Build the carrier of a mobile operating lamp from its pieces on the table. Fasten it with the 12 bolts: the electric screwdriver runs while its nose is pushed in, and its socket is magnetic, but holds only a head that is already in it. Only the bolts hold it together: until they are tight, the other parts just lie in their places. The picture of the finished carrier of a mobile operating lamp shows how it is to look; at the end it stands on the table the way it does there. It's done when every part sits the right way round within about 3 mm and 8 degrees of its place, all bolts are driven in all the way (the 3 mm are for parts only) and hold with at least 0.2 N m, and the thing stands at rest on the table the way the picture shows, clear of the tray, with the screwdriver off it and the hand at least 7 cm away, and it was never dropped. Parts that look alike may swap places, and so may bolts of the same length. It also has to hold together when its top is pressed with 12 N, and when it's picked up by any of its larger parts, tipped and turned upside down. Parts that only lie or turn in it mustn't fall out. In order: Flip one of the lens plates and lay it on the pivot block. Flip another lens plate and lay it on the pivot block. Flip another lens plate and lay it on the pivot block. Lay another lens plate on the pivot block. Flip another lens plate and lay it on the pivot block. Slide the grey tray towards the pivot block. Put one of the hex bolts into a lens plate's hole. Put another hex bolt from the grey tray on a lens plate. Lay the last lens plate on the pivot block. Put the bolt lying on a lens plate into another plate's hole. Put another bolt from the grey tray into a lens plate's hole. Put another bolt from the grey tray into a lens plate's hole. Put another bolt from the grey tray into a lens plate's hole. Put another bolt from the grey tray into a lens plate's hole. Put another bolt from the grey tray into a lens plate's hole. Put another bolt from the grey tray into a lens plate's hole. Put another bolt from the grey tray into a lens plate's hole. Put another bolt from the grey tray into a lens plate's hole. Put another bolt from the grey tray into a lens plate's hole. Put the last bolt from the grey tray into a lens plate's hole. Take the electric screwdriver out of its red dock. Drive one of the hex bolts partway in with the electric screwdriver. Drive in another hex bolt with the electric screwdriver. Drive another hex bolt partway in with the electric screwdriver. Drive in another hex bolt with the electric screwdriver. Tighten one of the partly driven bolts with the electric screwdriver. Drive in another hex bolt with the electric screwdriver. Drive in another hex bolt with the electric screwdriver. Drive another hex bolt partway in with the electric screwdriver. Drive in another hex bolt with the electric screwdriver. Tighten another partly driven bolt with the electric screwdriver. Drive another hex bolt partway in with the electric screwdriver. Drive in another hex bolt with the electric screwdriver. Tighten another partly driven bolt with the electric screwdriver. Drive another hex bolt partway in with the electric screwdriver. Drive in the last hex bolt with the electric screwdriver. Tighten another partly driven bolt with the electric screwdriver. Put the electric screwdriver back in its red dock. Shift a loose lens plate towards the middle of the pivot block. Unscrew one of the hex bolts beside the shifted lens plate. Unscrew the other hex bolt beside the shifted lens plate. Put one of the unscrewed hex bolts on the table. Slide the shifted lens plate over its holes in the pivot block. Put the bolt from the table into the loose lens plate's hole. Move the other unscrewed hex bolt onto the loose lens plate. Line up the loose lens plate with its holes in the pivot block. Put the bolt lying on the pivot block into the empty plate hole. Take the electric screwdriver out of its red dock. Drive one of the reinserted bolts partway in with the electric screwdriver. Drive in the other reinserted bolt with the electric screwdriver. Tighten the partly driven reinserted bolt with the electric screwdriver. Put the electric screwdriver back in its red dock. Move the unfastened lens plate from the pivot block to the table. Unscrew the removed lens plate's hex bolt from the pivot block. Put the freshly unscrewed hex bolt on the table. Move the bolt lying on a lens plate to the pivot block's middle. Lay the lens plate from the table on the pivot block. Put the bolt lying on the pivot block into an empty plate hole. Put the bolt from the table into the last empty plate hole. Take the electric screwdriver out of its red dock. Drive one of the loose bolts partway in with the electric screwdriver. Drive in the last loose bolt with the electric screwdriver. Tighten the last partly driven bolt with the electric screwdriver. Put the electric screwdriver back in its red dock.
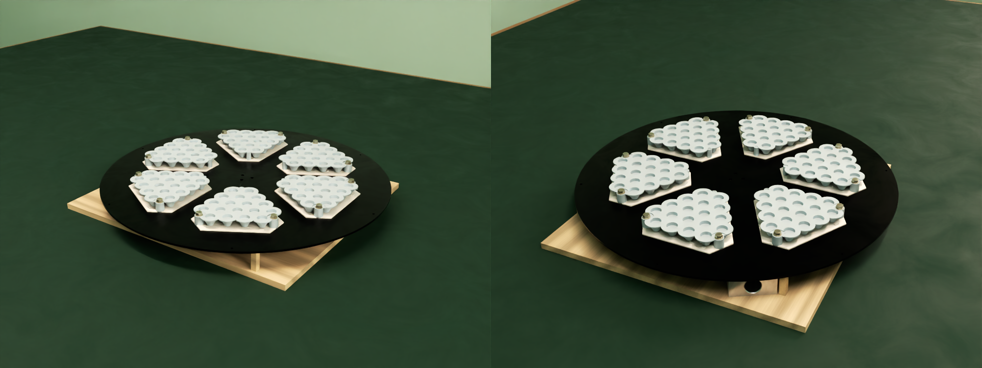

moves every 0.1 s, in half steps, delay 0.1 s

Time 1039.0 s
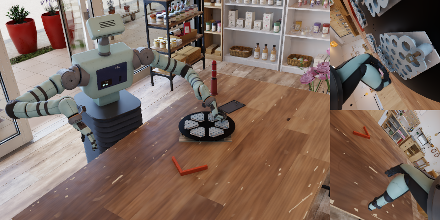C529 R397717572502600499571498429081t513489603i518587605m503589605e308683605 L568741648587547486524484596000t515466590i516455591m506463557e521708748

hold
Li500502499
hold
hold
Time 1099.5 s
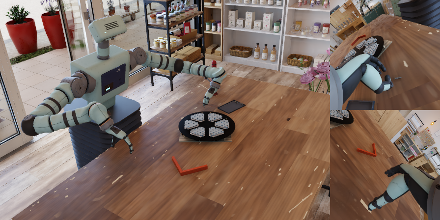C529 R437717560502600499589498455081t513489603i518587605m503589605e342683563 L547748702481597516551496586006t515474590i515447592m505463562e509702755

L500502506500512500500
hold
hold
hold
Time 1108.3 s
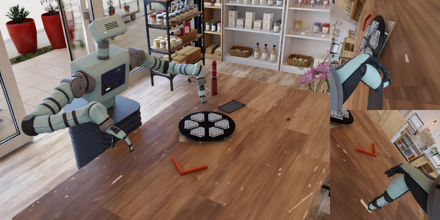C529 R437717560502600499589498455081t513489603i518587605m503589605e342683563 L547744705532594510507487599000t515466589i516455590m506463557e486711777

L500492500503488486500
L499492499502488484500
L499492499500488486500
L499492499502488487500
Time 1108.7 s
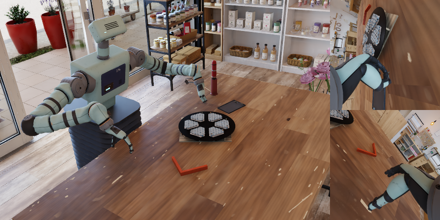C529 R437717560502600499589498455081t513489603i518587605m503589605e342683563 L547743705541590514496486599000t515466589i516455590m506463557e483713778

L497492500502488487500
L497492500502488487500
L500492500503488486500
L499492499502488484500
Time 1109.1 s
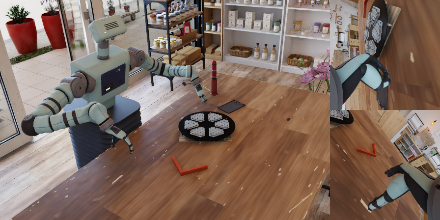C529 R437717560502600499589498455081t513489603i518587605m503589605e342683563 L547741705548586520485485598000t515466589i516455590m506463557e481716777

L499492499500488486500
L499492499503488486500
L499492499504488487500
L500490500506488489500
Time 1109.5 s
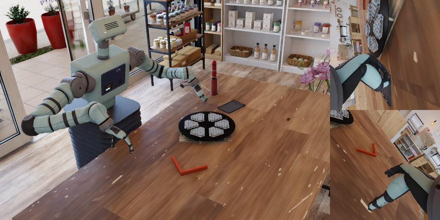C529 R437717560502600499589498455081t513489603i518587605m503589605e342683563 L547740705555580526475486596000t515466589i516455590m506463557e479720775

L500490497507488487500
L500492497507488487500
L500494497509488489500
L499494499509488489500
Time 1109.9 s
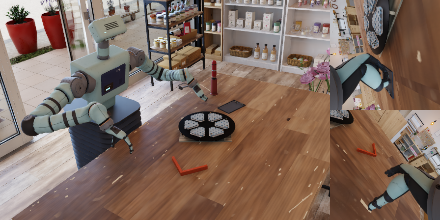C529 R437717560502600499589498455081t513489603i518587605m503589605e342683563 L548739704559573536464484592000t515466589i516455590m506463557e479723772

L500492500506488489500
L500492500506488489500
L500490497507488487500
L500492497507488487500
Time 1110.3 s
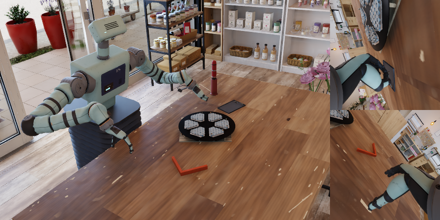C529 R437717560502600499589498455081t513489603i518587605m503589605e342683563 L548737704561565545454482587000t515466589i516455590m506463557e479726767

L499492499509488489500
L499492499509488489500
L500492497507488487500
L501492499506488489500
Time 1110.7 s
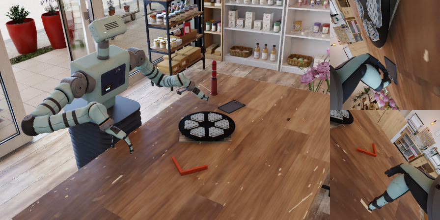C529 R437717560502600499589498455081t513489603i518587605m503589605e342683563 L549736704562557555445482581000t515466589i516455590m506463557e479730762

L501492499506488489500
L504492496507488490500
L507492493506486492500
L511490486503484494500t501500500
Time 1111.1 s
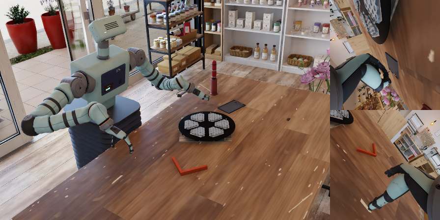C529 R437717560502600499589498454081t513489603i518587605m503589605e342683563 L550734703560549563436483575000t515466589i516455590m506463557e479733756

L514488478501484499500
L516486473501484499500
L517484472500482500500i500501500
L519484473500482500500
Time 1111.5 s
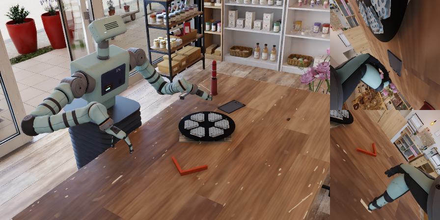C529 R437717560502600499589498455081t513489603i518587605m503589605e342683563 L553732698552547571426483566000t516466589i516455590m506463557e483736742

L516488473500482500500
L516492473499482499500
L517496472499484499500
L519498470500484500500
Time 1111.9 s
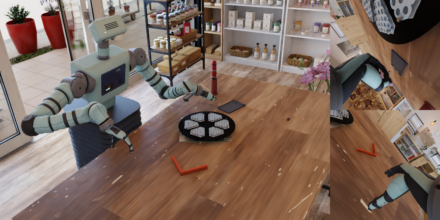C529 R437717560502600499589498455081t513489603i518587605m503589605e342683563 L557730692541548577418483554000t516466589i516456591m506463557e486736728

L517498472500482500500t499499500
L519500473500482500500
L521502473500484500500
L521502473499484499500
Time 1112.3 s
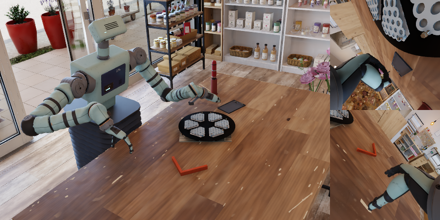C529 R437717560502600499589498455081t513489603i518587605m503589605e342683563 L562731686530547583411482542000t515466590i516455591m506463557e490733716

L519500476499484499500i500501500
L513500482500488500500
L509498489500492500500
L503496494
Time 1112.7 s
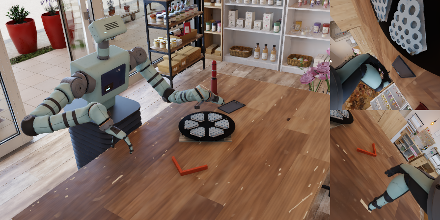C529 R437717560502600500589498455081t513489603i518587605m503589605e342683563 L565731681521547586407483532000t515465590i516456591m506463557e492729707

L500498500
hold
hold
hold
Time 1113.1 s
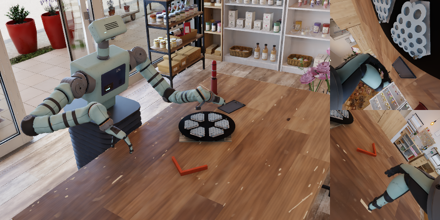C529 R436717560502600500589498455081t513489603i518587605m503589605e342683563 L566732680520547586407483531000t515466590i516456591m506463557e492729707

hold
Lt501499500 B499498495
B497491482
B494483465
Li500502499 B492477451
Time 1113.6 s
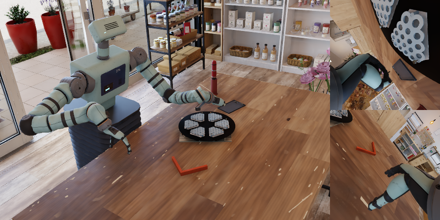C529 R430717558502600499587498451081t513489603i518587605m503589605e331683564 L564732673523548585408483535000t515465590i516456591m506463557e489729699

B490473441
B489471437
B489472439
B490475446
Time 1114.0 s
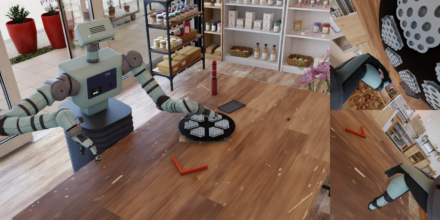C529 R393717546502600499577498436081t513489603i518587605m503589605e297683571 L545731635538547579416483551000t515465590i516456591m506463557e478729675

B493481458
B496488474
hold
hold
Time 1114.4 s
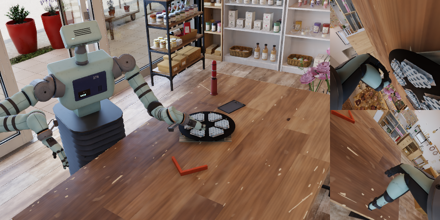C529 R370717543502600499570498428081t513489603i518587605m503589605e283683576 L531731615547547575422483560000t515465590i516456591m506463557e471729665

hold
hold
hold
hold
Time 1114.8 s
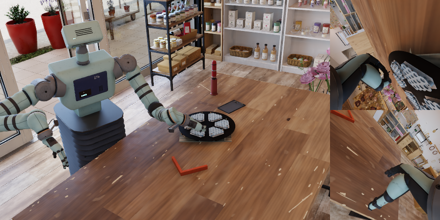C529 R372717543502600499570498428081t513489603i518587605m503589605e283683577 L533732615547547575422483560000t515465590i516456591m506463557e471729665

hold
hold
hold
hold
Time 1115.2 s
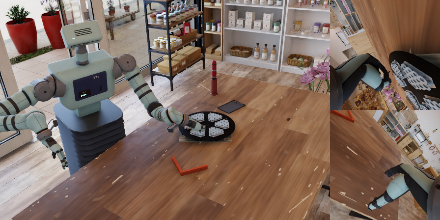C529 R371717543502600499570498428081t513489603i518587605m503589605e283683577 L532732615547547575422483560000t515465590i516456591m506463557e471729665

hold
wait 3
L500500503
L501506507
L504512510
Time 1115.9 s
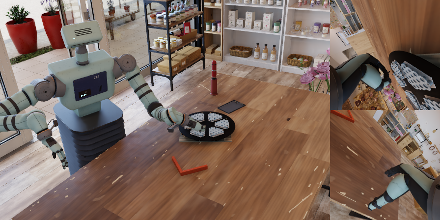C529 R371717543502600499570498428081t513489603i518587605m503589605e283683577 L532732615547547575422483560000t515465590i516456591m506463557e471729665

L506520509500498500500
L506526509499498499500
L506526509
L504522507
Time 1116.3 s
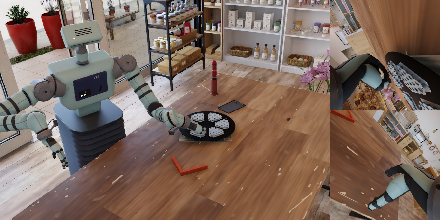C529 R371717543502600499570498428081t513489603i518587605m503589605e283683577 L533737617546547575421484559000t515465590i516456591m506463557e471730667

L504516504
L501510501
hold
hold
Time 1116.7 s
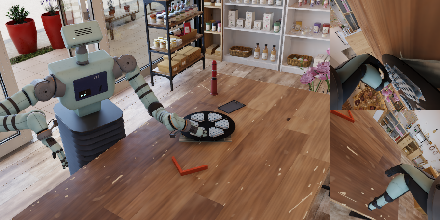C529 R371717543502600499570498428081t513489603i518587605m503589605e283683577 L534741617546547575421484559000t515465590i516456591m506463557e471731668

hold
hold
hold
hold
hold
L500498503
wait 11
L501500504
hold
L503500503
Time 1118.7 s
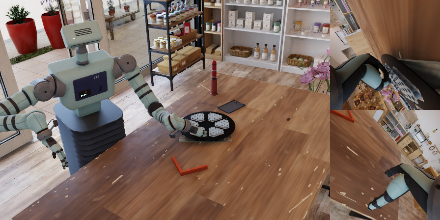C529 R371717543502600499570498428081t513489603i518587605m503589605e283683577 L534741618546547575421484559000t515465590i516456591m506463557e471731669

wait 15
L500498503
hold
hold
L501498501
hold
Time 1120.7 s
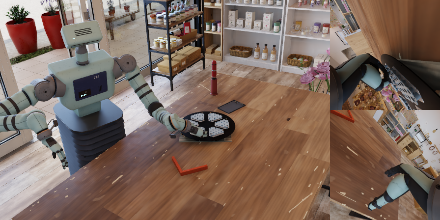C529 R371717543502600499570498428081t513489603i518587605m503589605e283683577 L535742617546547575421484559000t515465590i516456591m506463557e472731669

L501500501
L503500503
hold
L501500504501500499500
